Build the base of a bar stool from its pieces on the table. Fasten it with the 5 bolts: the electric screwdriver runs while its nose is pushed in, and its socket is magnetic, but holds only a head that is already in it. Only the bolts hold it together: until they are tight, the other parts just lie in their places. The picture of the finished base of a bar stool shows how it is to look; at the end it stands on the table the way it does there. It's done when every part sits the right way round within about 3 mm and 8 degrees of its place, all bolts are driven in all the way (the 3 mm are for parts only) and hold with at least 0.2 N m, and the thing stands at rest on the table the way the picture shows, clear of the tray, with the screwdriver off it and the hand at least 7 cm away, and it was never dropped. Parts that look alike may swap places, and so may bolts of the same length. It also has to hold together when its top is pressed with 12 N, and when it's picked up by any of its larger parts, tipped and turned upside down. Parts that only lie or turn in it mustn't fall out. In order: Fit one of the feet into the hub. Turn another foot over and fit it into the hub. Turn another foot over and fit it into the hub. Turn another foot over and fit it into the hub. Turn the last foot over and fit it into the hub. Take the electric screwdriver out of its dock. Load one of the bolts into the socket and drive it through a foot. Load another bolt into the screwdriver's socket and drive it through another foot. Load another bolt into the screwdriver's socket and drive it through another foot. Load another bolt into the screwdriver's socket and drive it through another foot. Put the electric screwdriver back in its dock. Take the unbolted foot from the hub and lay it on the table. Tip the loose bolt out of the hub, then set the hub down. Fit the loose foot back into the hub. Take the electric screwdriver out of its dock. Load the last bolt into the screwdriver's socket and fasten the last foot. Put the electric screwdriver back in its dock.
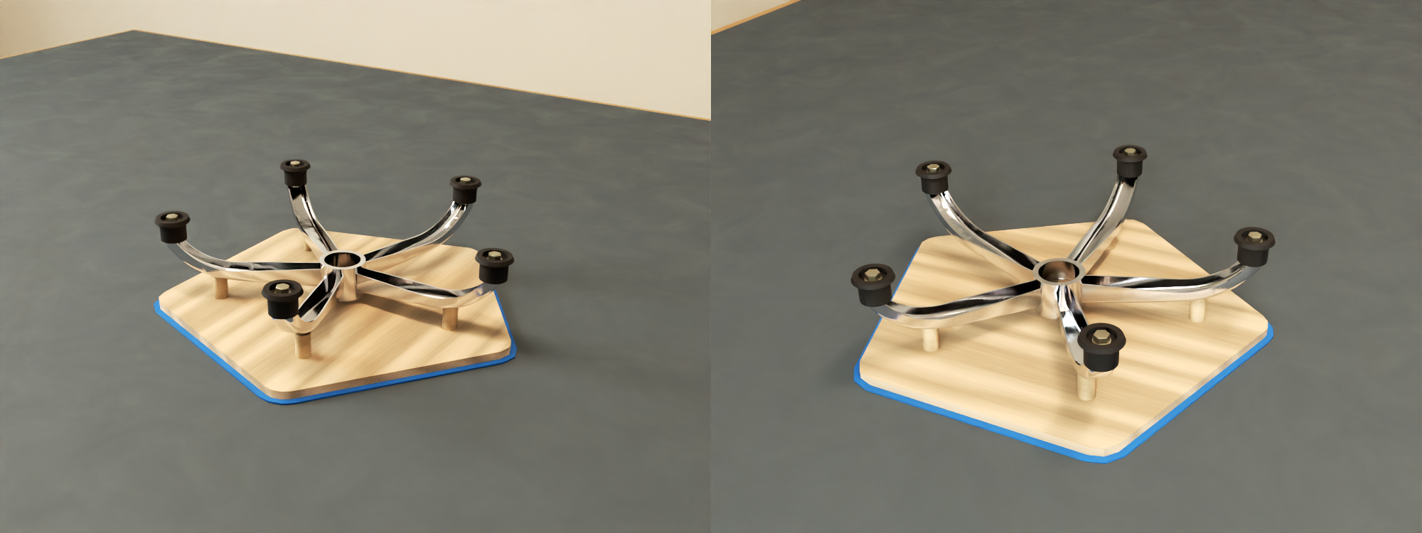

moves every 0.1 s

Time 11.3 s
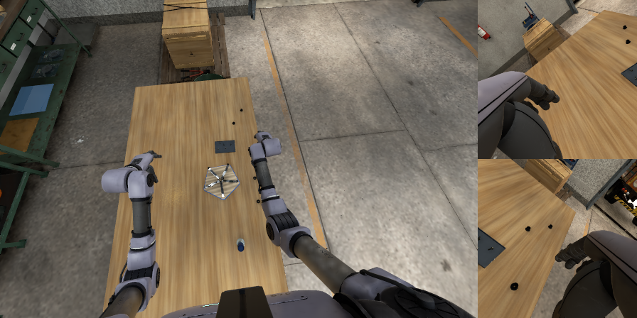C569 R527701350500600500487500599096t515488623i526605624m505606625r484606622l460602603e536644246 L406672307500600500513500401096t515512623i526395624m505394625r484394622l460398603e425649207

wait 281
Lm500507500r500502500
Lm500533494r502520501l502508504
Lm500555473r504552487l508536505
Li500501500m500550457r505561457l512560485
Lm500527461r503541447l510552457
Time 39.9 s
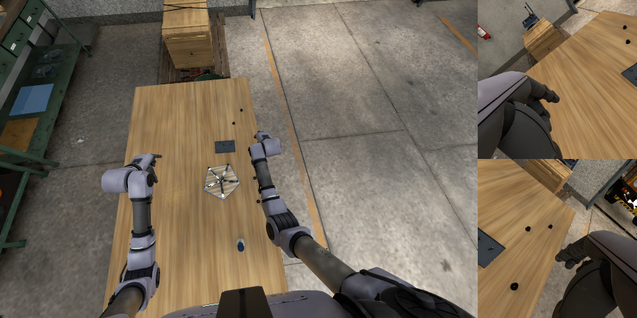C569 R527701350500600500487500599096t515488623i526605624m505606625r484606622l460602603e536644246 L406672307500600500513500401075t515512623i526395625m505449599r488447606l469437607e425649207

Lr500513461l505526455
Li500499500m500503492
Lm500500495r500500495l500499491
Lm500500496l500499496
hold
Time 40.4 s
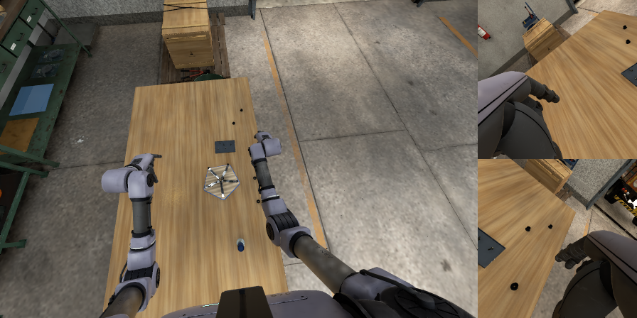C569 R527701350500600500487500599096t515488623i526605624m505606625r484606622l460602603e536644246 L406672307500600500513500401071t515512623i526395624m505456575r489460566l473463561e425649207

Rm500488501r501494501l500499500
Rm500457488r503467498l504483506
Rm500442464r505439474l510452499
Ri500499500m500457455r504446453l512439473
Rm500481466r502472451l508458454
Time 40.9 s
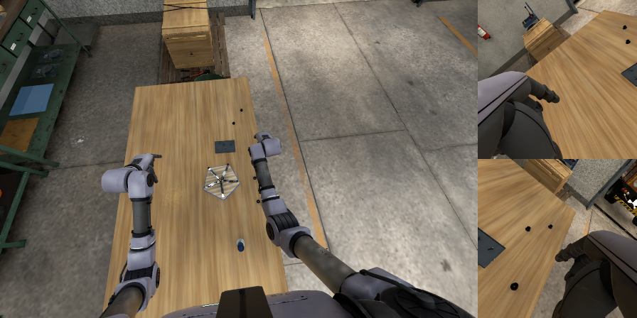C569 R527701350500600500487500599073t515488623i526605625m505548592r489546597l471552601e536644246 L406672307500600500513500401071t515512623i526395625m505457574r489460566l473462560e425649207

Rr500494471l502485460
Ri500501500m500498493r500499489
Rm500500496r500499496l500500494
Rm500500497r500500498
Rl500500499
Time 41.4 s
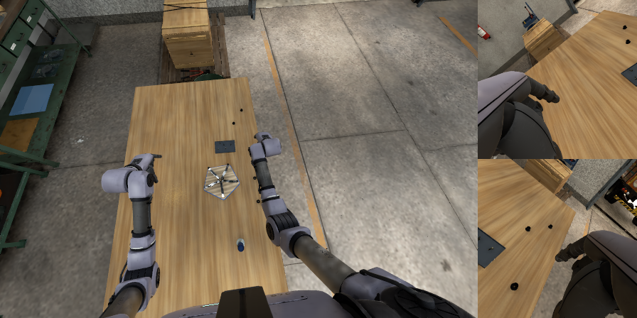C569 R527701350500600500487500599071t515488623i526605625m505543574r489540566l473537560e536644246 L406672307500600500513500401071t515512623i526395625m505457574r489460566l473462560e425649207

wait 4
Rt500502501i500498501 Lt500498501i500502501
R501500497t500505501i499495501 L501501500500500499500t500495501i499505501
R503501494t500508501i499492501 L503501500500499497500t500492501i499508501
R509503486500499500500t500510501i499491500 L507502499499498493500t500490501i499509500
R514503480500498500500t500511501i499490500 L510502499499498489500t500489501i499510500
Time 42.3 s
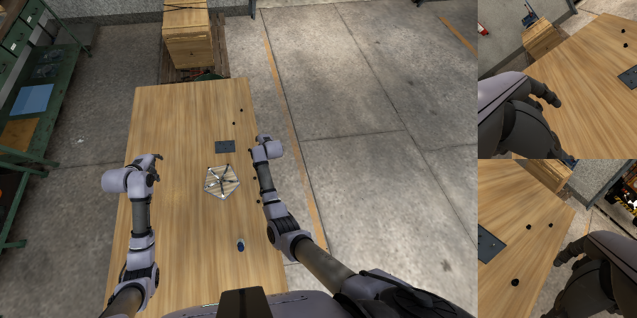C569 R529702346500600500486500599057t515497624i525594626m505543574r489540566l473537560e537645243 L408673306508600499514498401057t515503624i525406626m505457574r489460566l473462560e424649207

R519504473500498500500i499490500 L513503499499497485500i499510500
R522503469500497500500t500504499i499490500 L514503499498496483500t500496499i499510500
R522502468500497500500t500502498i499490500 L516503499498496482500t500498498i499510500
R521502468500497500500t500505499i499489500 L516503499498496481500t500495499i499511500
R521503468499497500500t500508500i499489500 L516503498498496481500t500492500i500505500
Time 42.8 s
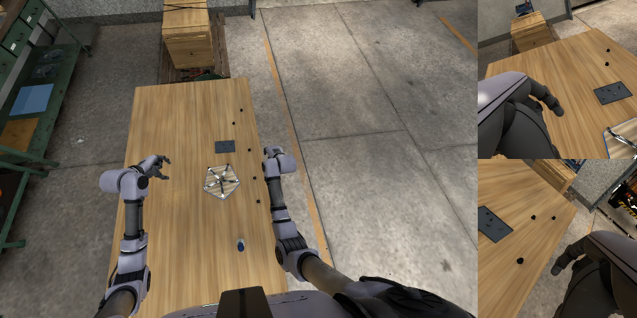C569 R540703329500600501481499598039t515507624i523578626m505543574r489540566l473537560e543651227 L417674306538592498519490402039t515493624i523422626m505457574r489460566l473462560e419647205

R522503469t500510500i500495500 L517504498498496481500t500490500i500504500
R523503469500498500500t500510500i500496500 L518505499499496481500t500498500i500504499
R522504467500497500500t500509500 L517505498499496482500t501489499i499515497m500500498r500499498l500500498
R522503467499497500500t500499500i500495499 L516504498499496482500t501476496i498526493m500500497r500500497
R523503466499497500500t501511498i499485496m500500498r500500498l500500498 L516505499498496482500t502466491i497529489m500500497r500500497l500500497
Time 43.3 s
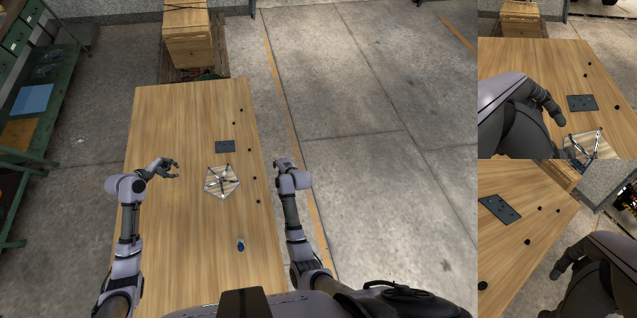C569 R552705312501600500477500597025t515517625i523570625m505543574r489540566l473537560e554653211 L428676305567574499521480404006t516472623i521444621m505457572r489460564l473462558e415646202

R522503467500497500500t501523494i498475492m500500497r500500497l500500497 L516505500498496482500t499505501i501486503m500500502r500500502l500500501
R521503467500497500500t502527493i498477492m500500497r500500497 L517505500499496482500i502476507l500500502
R521503468t499494502i501514504m500500502r500500502l500500501 L517505499499496482500
R521504470500498500500 L518505499498496482500
R519505473500497501500r500500502l500500502 L518505499498496482500
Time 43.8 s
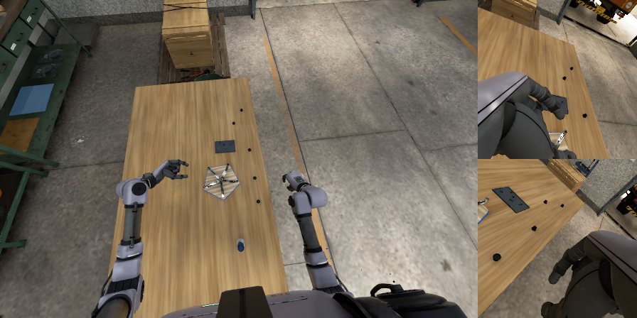C569 R563707295501600501472500596016t515524624i522569625m505543574r489540566l473537559e569650194 L438677305587548503520470407026t515483625i523425626m505457574r489460566l473462559e415646199

R516504478 L519506498498496482500
R510503485500499500500 L519506498498496482500
R505502492 L519505498498495482500
R502501497 L518504498499496482500
L518505498499496482500
